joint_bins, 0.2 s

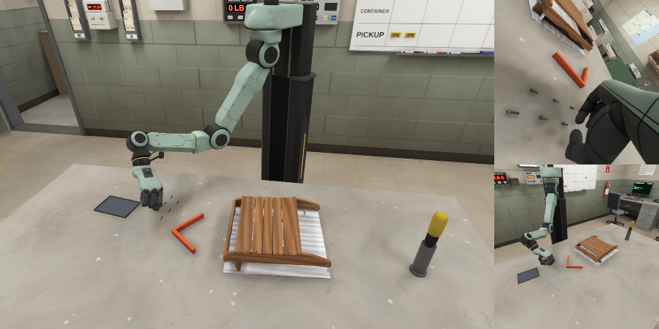R joints 17 32 76 43 -94 -92, 710 -42 22, 29 3 -96, 19 98 8, 4, tips 22 40 129, 24 73 131, 8 53 89, -13 48 79. Torso joints 537. Base. Camera 1147 823 768, -64 -56 -53, -65 76 -1

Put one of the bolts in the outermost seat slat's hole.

127 128 126 128 130 127 9 128 128 128 128 128 128 128 128 128 128 128 128 128 128 128 128
